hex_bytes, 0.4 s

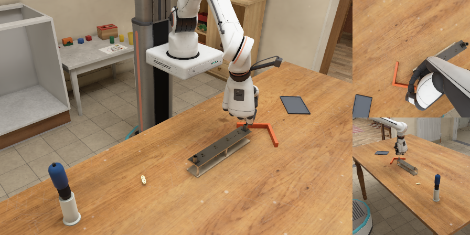R 290 593 971, 43 60 67, -18 79 -59, 0, tips 25 56 154, 27 76 157, 9 63 97, -15 58 87, -31 57 78. Base. Camera 717, 1 55 84, 100 -1 0

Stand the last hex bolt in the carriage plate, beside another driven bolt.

74692166073E75B483FFF800800800800800800800800800800800800800800800800800800
